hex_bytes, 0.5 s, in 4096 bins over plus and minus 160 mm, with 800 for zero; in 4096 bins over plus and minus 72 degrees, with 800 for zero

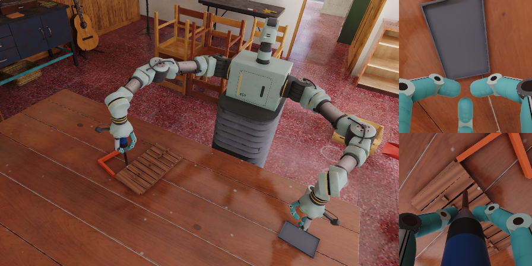R -272 833 867, 1 100 0, 26 0 97, 21, tips 0 -18 146, 17 9 146, -17 8 146. L 466 898 578, -9 100 2, -28 0 -96, 14, tips 0 15 133, 13 -8 133, -13 -8 133. Base. Camera 997, 5 64 77, 100 -8 0

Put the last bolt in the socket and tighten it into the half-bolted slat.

8907EF8CE7FE80D7CEF4E8008008008008008008008008008BA8587EB7EF85172DE64800800800800800800800800800800800800
